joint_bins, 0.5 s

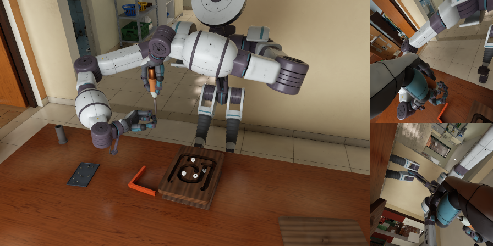R joints 106 58 -92 97 -12 107 -7, 520 -184 243, -34 94 -4, -94 -33 9, 0, tips 24 50 133, 28 66 135, 9 55 83. L joints 131 17 -78 102 -57 74 140, 518 -189 402, 6 1 -100, 59 81 4, 25, tips 21 -32 153, 34 -77 154, 9 -78 154. Torso joints 394. Base. Camera 1540 242 971, -79 -23 -56, -27 96 -2

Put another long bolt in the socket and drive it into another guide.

128 128 128 128 128 128 128 0 128 128 128 128 128 128 128 128 128 124 130 125 131 124 125 127 21 128 128 128 128 128 128 128 128 128 128 128 128 128
